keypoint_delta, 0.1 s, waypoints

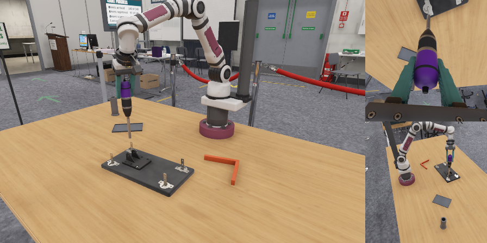R -214 222 816, -21 91 35, -86 0 -51, 36. Camera 1232, 0 38 93, 100 0 0

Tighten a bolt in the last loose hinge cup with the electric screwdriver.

R493516509483501490502499496
